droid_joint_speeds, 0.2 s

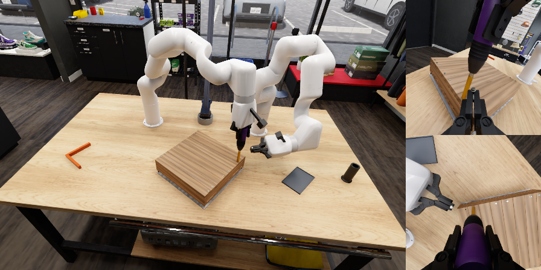R joints 69 29 -20 76 9 69 6, 437 192 263, 10 10 -99, 69 -72 -1, 36. L joints -35 13 4 145 71 91 -143, 410 267 159, 23 -97 -8, -93 -24 29, 2. Camera 1147 87 807, -78 -7 -63, -11 99 3

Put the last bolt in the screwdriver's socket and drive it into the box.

[0.00, 0.01, 0.00, -0.02, 0.00, 0.02, 0.01, 1.00, 0.00, 0.00, 0.00, 0.00, 0.00, 0.00, 0.00, 1.00]
